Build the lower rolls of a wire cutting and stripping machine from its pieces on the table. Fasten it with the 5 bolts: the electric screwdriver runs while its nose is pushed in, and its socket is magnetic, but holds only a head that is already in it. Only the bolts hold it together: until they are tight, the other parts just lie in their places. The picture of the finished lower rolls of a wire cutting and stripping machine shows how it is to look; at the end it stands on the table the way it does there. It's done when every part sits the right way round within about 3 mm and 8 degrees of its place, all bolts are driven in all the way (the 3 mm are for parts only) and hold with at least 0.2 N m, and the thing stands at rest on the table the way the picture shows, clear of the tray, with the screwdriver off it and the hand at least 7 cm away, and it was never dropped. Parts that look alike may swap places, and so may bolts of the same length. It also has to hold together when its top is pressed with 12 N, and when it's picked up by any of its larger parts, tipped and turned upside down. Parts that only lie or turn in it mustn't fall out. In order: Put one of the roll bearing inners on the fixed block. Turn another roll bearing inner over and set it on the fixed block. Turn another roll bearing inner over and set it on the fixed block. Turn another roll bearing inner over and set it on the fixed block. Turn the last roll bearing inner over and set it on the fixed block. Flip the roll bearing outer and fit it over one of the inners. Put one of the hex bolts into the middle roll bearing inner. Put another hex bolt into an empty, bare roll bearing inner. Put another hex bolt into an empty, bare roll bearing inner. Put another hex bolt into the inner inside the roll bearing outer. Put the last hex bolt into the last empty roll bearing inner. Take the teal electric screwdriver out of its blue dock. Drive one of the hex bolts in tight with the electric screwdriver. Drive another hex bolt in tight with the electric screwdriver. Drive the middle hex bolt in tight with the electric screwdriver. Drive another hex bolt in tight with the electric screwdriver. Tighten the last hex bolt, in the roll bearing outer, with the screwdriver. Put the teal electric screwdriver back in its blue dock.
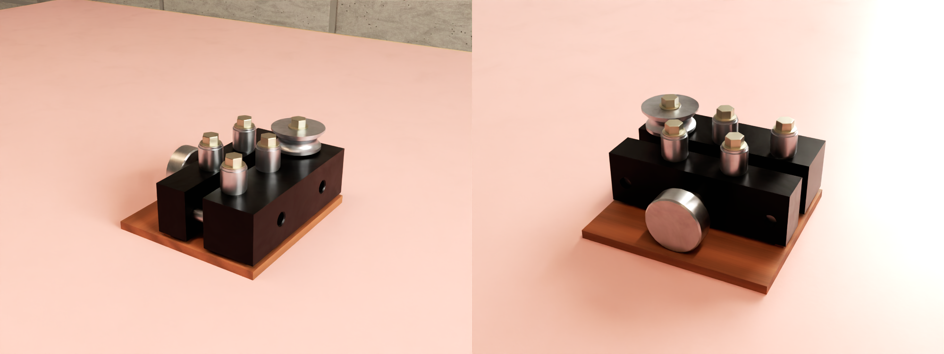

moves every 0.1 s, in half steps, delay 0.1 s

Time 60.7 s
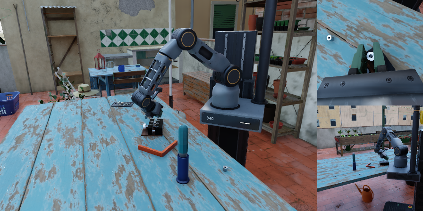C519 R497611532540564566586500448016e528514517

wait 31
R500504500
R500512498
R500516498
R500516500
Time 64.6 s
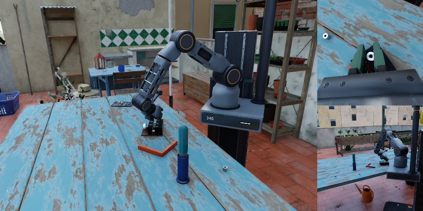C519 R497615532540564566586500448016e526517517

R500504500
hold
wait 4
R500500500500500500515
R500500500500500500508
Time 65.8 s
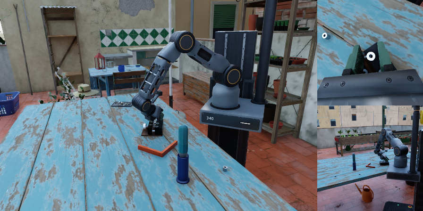C519 R497616532540564566586500448031e526517516

hold
hold
hold
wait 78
R500488500
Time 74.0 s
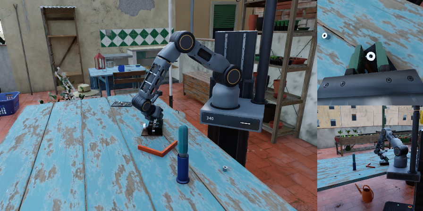C519 R497616532540564566586500448024e526517516

R502468498498498500500
R503442494494498499500
R505422488490496501504
R513414471486494502500
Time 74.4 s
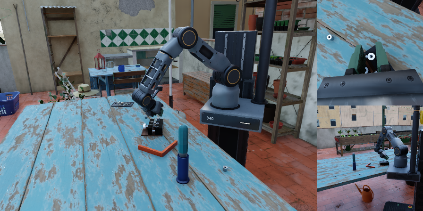C519 R497607531539565565586498449024e529513517

R525420452484492502500
R537438434482492502500
R547462421480492502500
R550482411480492502500
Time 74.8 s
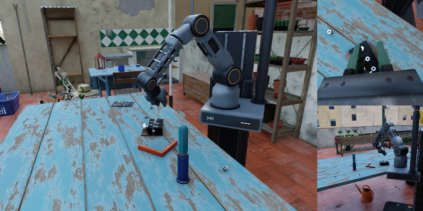C519 R503592520534574558589494455028e542500518

R550496411478492502500
R550504411476492501500
R554506407476490501500
R554506405476490501500
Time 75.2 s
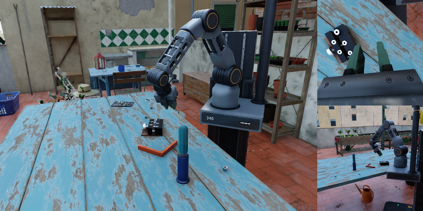C519 R514591502530583548592489462028e551496515

R553506403474490503500
R551508403472490503500
R547512400472488503505
R543510398472488501500
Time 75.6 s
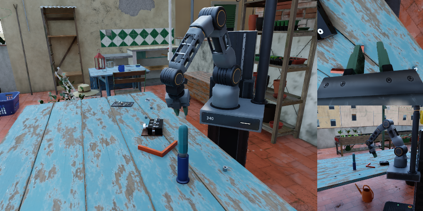C519 R525593482524591534595485472028e559493511

R541508396472490501500
R539506396472490503500
R540506394470488503503
R538506391470488503500
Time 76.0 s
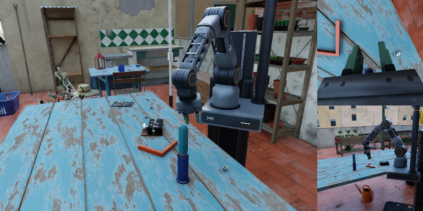C519 R534594461521596518597482483033e563494507

R534506391470488503500
R530506391470488503500
R528508392470490503500
R528508390470490503500
